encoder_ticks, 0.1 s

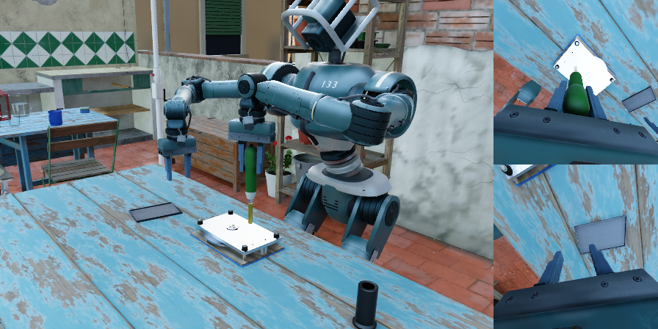R joints 83 63 -89 112 -95 86 -31, 420 -282 123, 0 0 -100, 98 -17 0, 50. L joints 92 25 -80 106 -87 100 -69, 405 51 227, 2 1 -100, 49 -87 0, 34. Torso joints 357. Base. Camera 1112 856 567, -62 -72 -30, -76 65 1
2990,2762,1035,3321,964,3029,1699,50,3089,2327,1136,3254,1061,3185,1266,34,357,0,0,2048

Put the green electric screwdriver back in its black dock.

2990,2762,1034,3321,963,3029,1699,50,3092,2425,1153,3288,1075,3202,1204,0,358,0,0,2048
